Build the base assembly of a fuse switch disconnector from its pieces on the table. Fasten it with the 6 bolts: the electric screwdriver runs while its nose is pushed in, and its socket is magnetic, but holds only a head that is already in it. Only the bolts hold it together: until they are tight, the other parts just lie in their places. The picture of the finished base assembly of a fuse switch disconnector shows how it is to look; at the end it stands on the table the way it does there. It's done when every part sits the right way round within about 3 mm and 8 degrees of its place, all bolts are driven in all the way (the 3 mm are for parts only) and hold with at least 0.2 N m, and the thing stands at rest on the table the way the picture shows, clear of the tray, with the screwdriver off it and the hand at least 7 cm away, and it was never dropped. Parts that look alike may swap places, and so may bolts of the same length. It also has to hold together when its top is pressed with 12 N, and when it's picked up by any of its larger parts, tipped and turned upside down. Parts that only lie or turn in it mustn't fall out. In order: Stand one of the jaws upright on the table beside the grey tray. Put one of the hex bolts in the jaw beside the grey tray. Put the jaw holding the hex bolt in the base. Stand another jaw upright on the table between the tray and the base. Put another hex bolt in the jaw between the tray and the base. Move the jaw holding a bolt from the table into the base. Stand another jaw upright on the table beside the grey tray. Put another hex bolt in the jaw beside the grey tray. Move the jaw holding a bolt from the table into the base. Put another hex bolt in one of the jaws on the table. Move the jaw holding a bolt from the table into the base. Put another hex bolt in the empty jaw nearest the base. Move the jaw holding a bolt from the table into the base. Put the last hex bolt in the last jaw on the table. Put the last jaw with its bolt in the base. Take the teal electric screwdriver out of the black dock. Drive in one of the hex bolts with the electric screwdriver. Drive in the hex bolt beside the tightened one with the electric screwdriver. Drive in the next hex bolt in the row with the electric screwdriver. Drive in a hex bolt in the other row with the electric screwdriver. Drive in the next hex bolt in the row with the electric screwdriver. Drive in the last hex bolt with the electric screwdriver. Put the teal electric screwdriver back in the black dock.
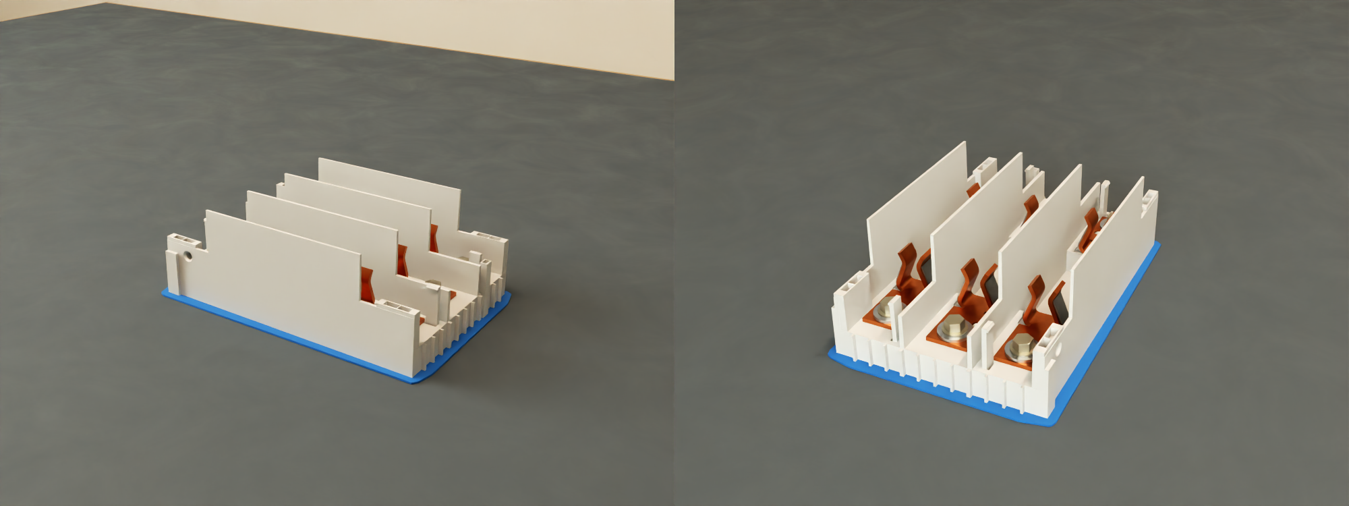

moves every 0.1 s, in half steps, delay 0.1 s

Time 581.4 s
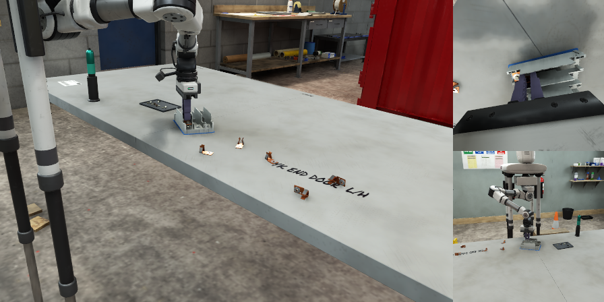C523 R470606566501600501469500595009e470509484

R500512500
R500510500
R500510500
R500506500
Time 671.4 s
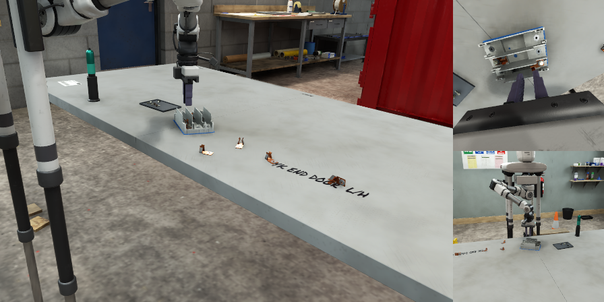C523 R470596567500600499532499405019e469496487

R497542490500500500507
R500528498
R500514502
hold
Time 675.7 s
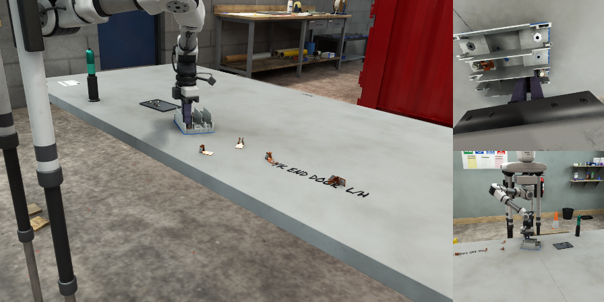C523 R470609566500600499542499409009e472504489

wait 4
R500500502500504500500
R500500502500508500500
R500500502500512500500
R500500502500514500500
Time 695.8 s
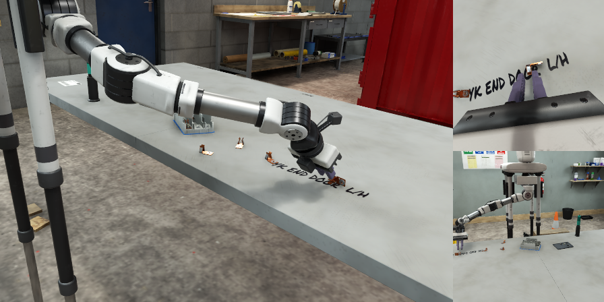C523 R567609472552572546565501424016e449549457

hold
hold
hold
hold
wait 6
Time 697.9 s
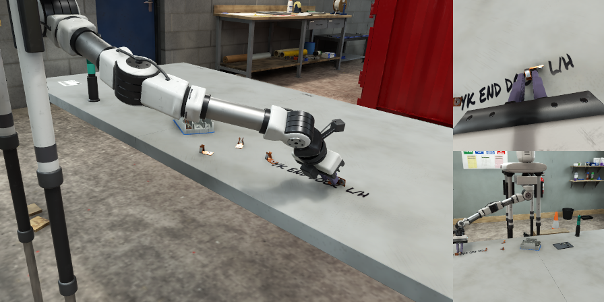C523 R570613474553572546564502423016e453551462

hold
R500500500500500500484
hold
hold
hold
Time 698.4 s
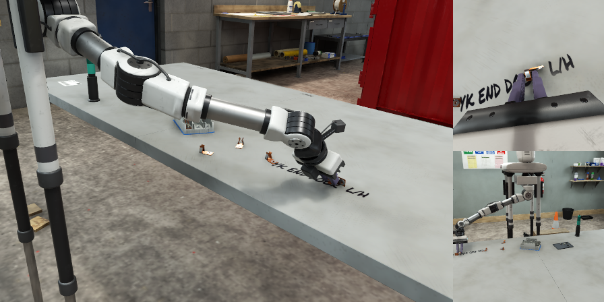C523 R570613474553572546564502423010e452551462

hold
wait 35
R500494500
R498486502
R493466510498502500500
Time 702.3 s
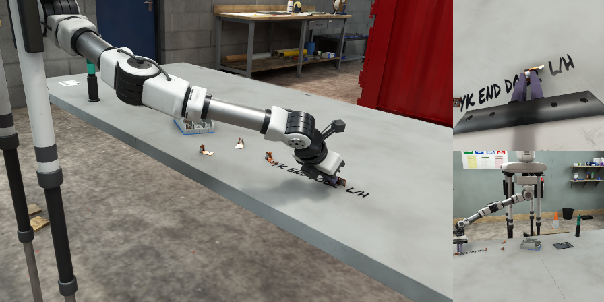C523 R570612474553572546564502423009e452551461

R485444521496504502500
R480422529492506506500
R474410537492506508500
R466418548491508513500
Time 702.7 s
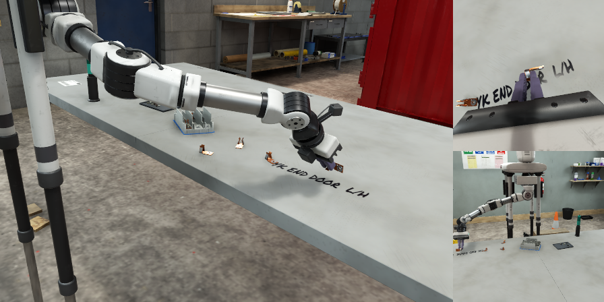C523 R567600479552575541562500421009e447540452

R461438558489510515500
R454466573487514519500
R446488581487516521500
R439498587487516523500
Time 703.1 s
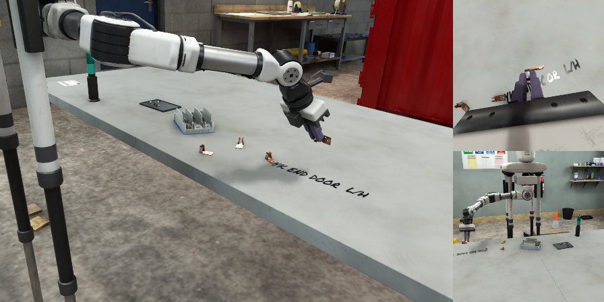C523 R558589491547583530555499416009e446523449

R437498589487516525500
R437500591487518525500
R439504591487518525500e536454542
R437504593489518527500
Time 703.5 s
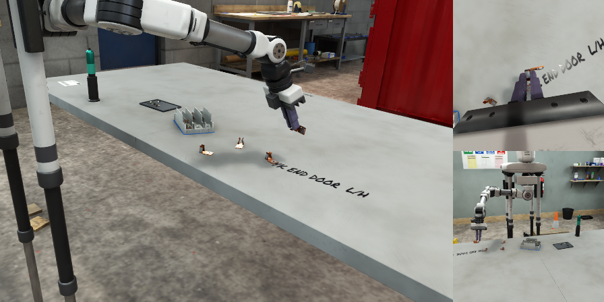C523 R546589510535592517544499410009e451510456

R435502596489518527500
R435498596489518527500
R433500596491516526500
R435500596491518528500
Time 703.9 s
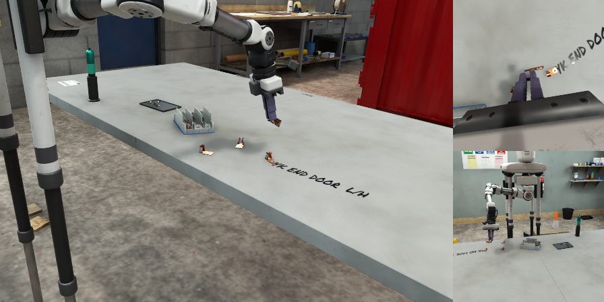C523 R532589529519598506533499405009e460504467

R437500597491518528500
R439496597493518528500
R439498595495518526500
R439500595495518528500
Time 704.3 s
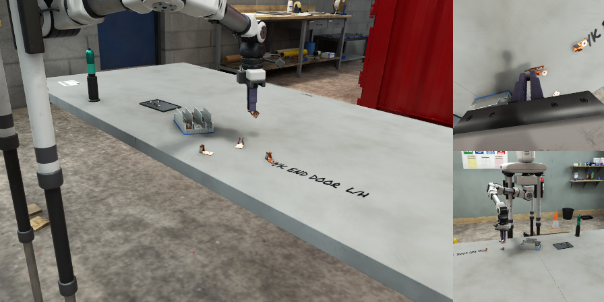C523 R519589549500600499520499402009e468503482

R437504597495516528500
R437502597497518528500
R433498598497518528500
R433496600500518530500
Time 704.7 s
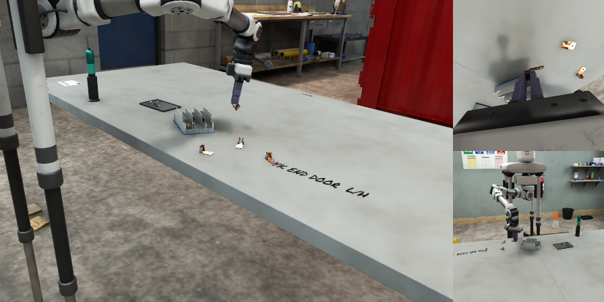C523 R506589569480598498508499400009e475507497

R435500602500518530500
R437504599502518530500
R437504597501518528500
R437504597503518528500
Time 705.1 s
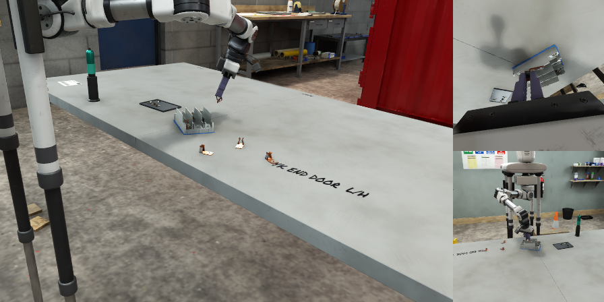C523 R493590589460592501495499400009e478514511

R439504599503518528500
R439508597503518528500
R437514591505518528500
R442532581505516524500
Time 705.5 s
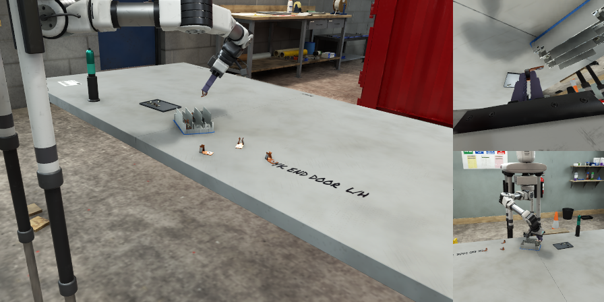C523 R480591609443582509483499402009e479523524

R454554569505514520500
R465568556505512516500
R474574541505510512500
R485562525
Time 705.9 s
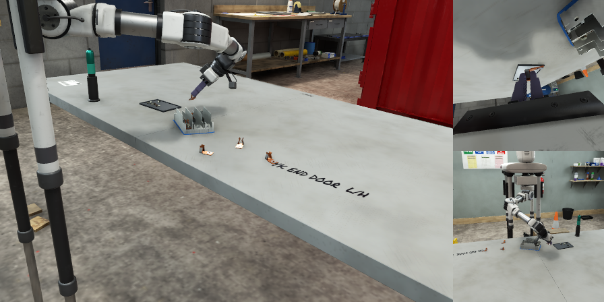C523 R471602623434573517474499404009e478535532

R493544512502502504500
R498524506
hold
hold
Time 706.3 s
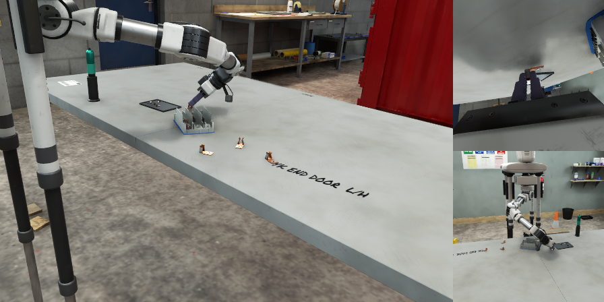C523 R469610625432571519472500404009e477540535

hold
R500500498
hold
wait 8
R500500498500502500500
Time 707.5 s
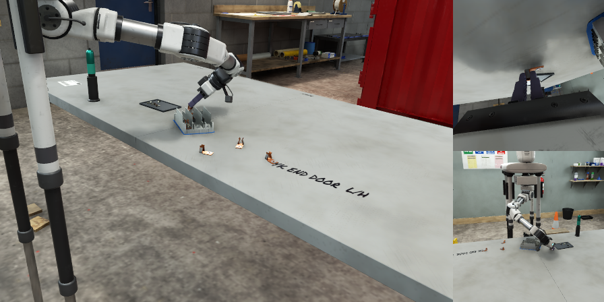C523 R469610625432571519472500404009e477540534

R502502498
R502506498
R502506500
R500506500
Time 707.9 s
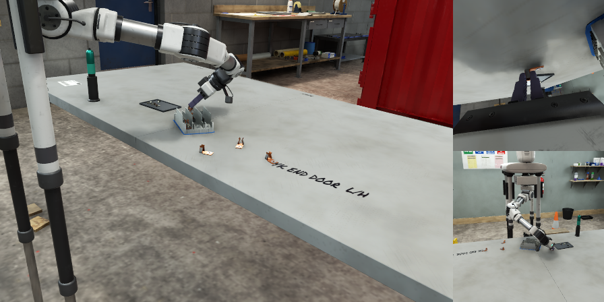C523 R470611625432571520471500404009e477540534

R500504498500502500514
R500502498500502500508
hold
hold
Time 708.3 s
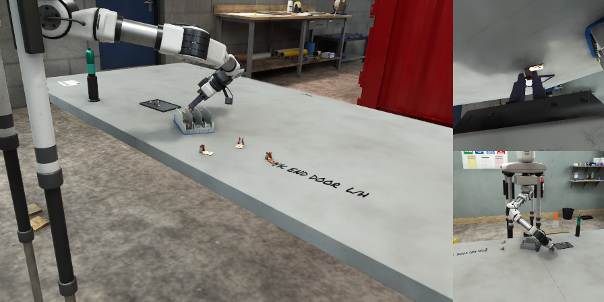C523 R470611625433571520471500404017e477540533

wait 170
R502498500
R502492498
R502482498
R496474500500500498500
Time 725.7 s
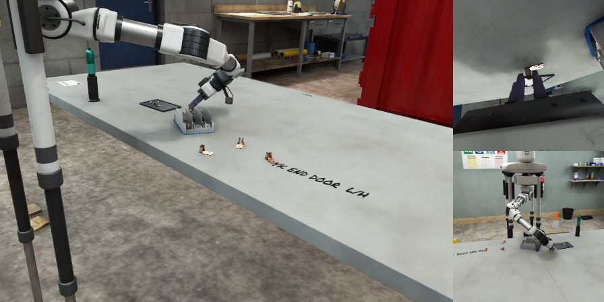C523 R470610624433571520471500404017e477539533

R482472505500500496500
R455478512498502494500
R427486520498504492500
R407490525498504492500
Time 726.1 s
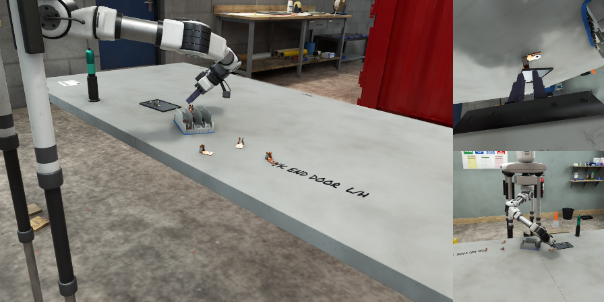C523 R464606626435573520470500405017e478534531

R399494527498504492500
R399498529497504490500
R405504527498504492500
R419512522498504494500e495490528
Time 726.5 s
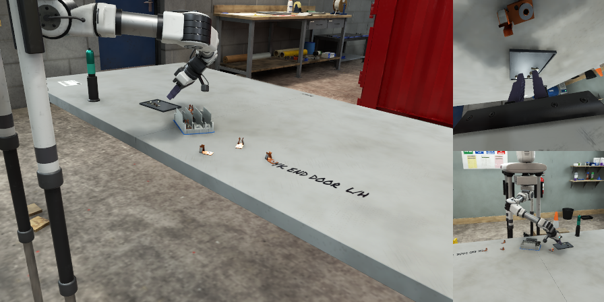C523 R444605632441578521467500406017e478529535

R439518515498504496500
R462520508
R484518503500500498500
hold
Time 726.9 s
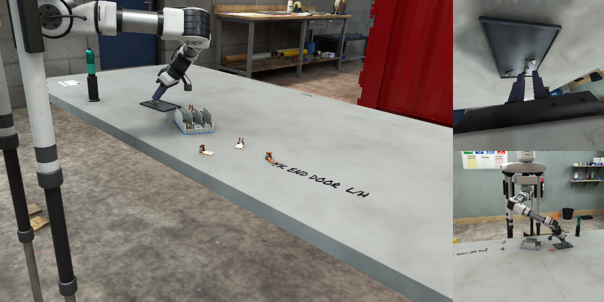C523 R433608634443580521465500406017e477529539

R498502502
hold
R500500500
hold
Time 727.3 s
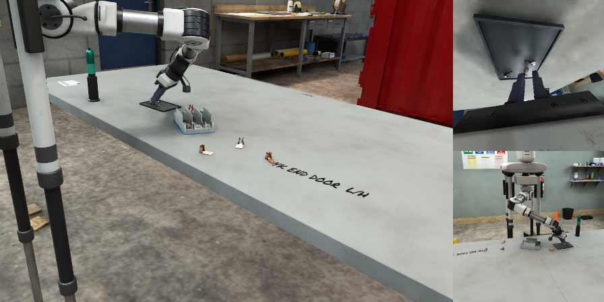C523 R432609635444580521465500406017e477529539

hold
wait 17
R500502502
R500504504500502500500
R498508504
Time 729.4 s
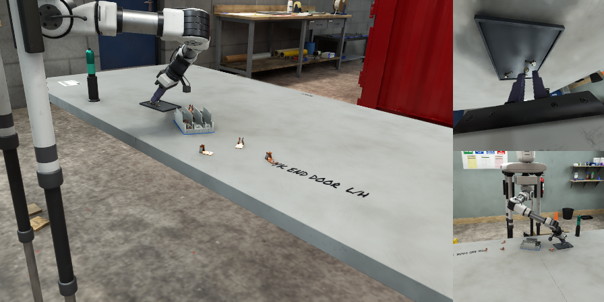C523 R432609635444580521465500406017e477529539

R496512504
R492516506
R490516507
R492512504
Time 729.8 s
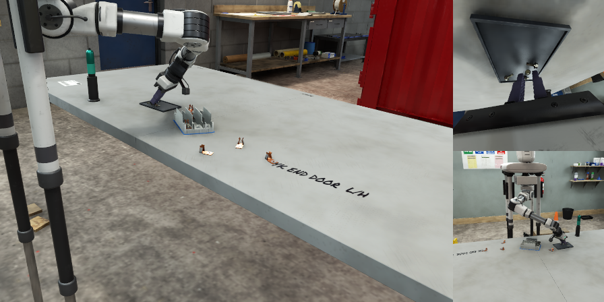C523 R431612636444580521465500406017e476531541

R496508502
hold
hold
R500500500498500500483
hold
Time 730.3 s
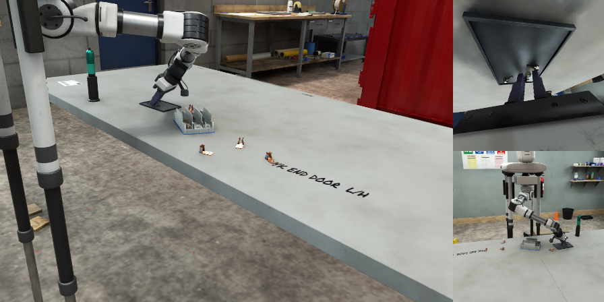C523 R430613636444580521465499406017e476531541

hold
hold
hold
hold
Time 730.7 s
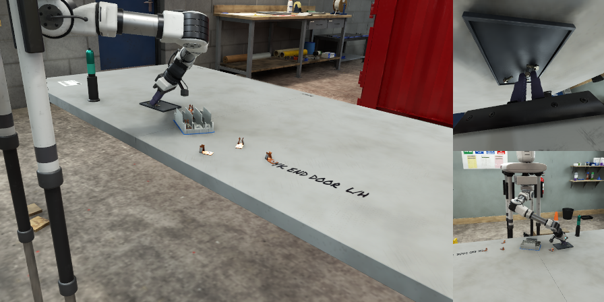C523 R430613636444580521465499407010e476531542

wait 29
R500496500
R502488500
R508478496500496494500
R513470489497490486500
R521474487495484478500
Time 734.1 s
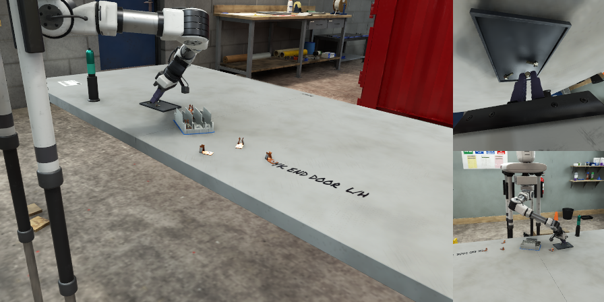C523 R432609635447583519467500405010e476526542

R529484486493480474500
R533494486493478472500
R535498486492478470500
R533500484494478468500
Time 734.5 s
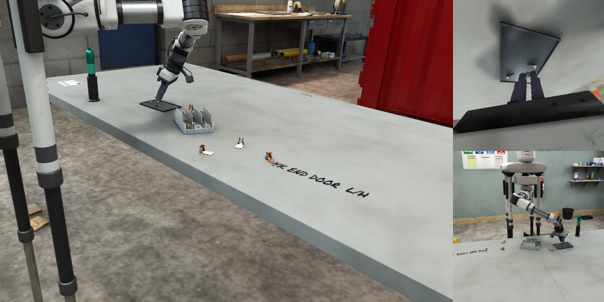C523 R438607633461592508482500402010e475516546

R535502484494478468500
R535500484496478468500
R533500484498478468500
R531498484500478468500
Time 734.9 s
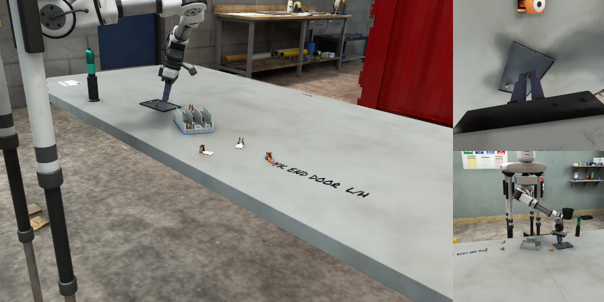C523 R445607629483598501497500400010e472507550

R531500482500478468500
R533498484502478468500e490468505
R531498484502478470500e496482498
R533500484504480470500e501494490
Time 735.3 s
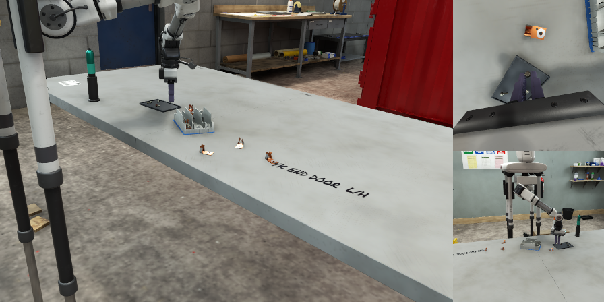C523 R452607626505600501513501401010e470501551

R533500484504478470500e505500486
R533500486506478470500e507504484
R533498486508478470500
R533500484510478469500e507500480
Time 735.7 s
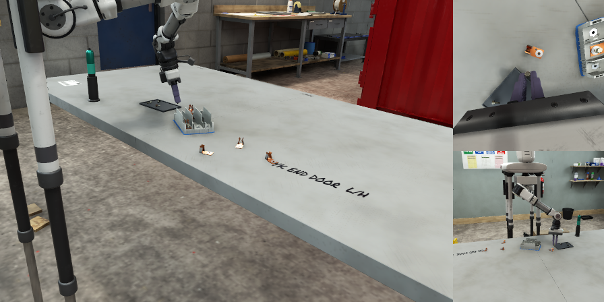C523 R459607623525596508529500404010e471500548

R533500484510478469500e513512471
R533502482513480471500
R531504482513482473500e514518465
R525510487513484479500e516530465
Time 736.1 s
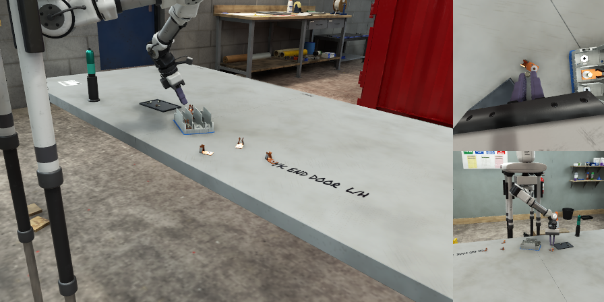C523 R465607619542588521543501410010e474502542

R518520491509488487500e515540471
R510522495506494494500
R504518498
R500508500
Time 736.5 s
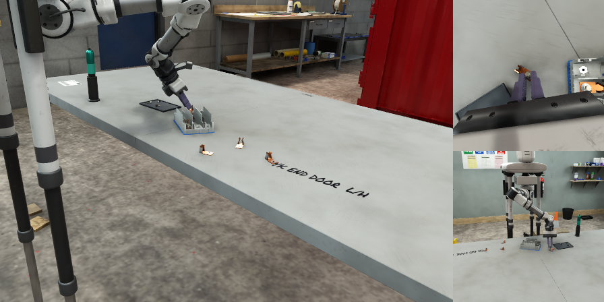C523 R468611618546584527547502412010e476508538

hold
hold
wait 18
R500502500
R498506500
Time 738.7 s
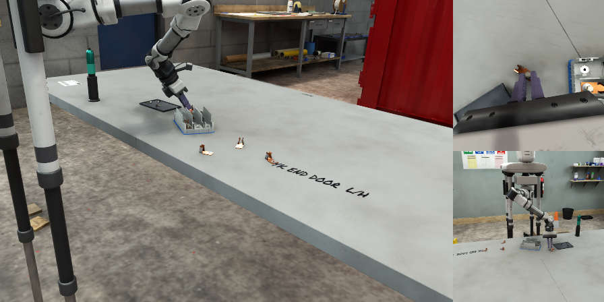C523 R468611618546584527547502412010e476509538

R500508500
R502506502500500498500
R504504502504500496500
R504504504505500490500
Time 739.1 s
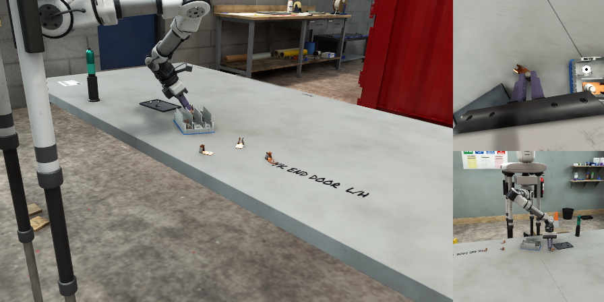C523 R468613619547584528547502412010e476510538

R502506502509500483500
R498506500513500479500
R496504498511500483500
hold
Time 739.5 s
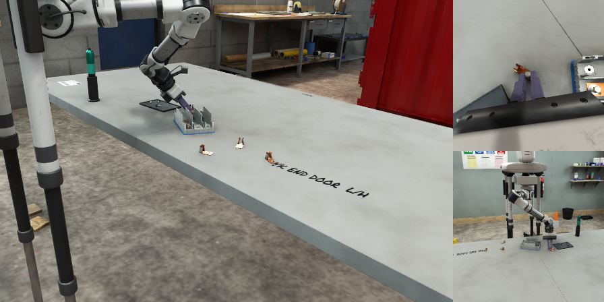C523 R468613619557575534548503412010e476515540

hold
hold
hold
hold
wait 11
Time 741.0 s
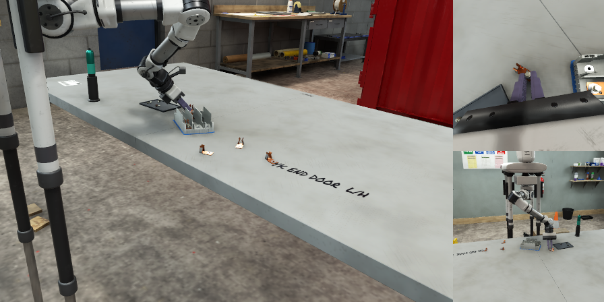C523 R468613619558574534548503412010e476515540

hold
hold
hold
hold
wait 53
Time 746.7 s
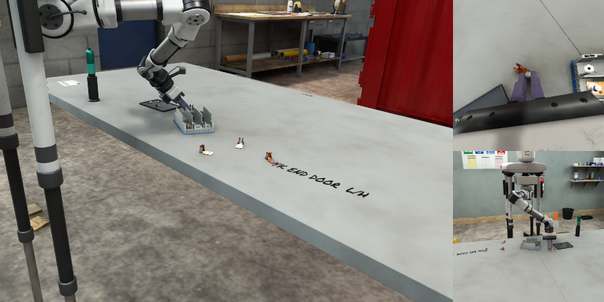C523 R468613619558574534548503412010e476515540

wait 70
R500502500500500502515
R500502500500500502507
hold
hold
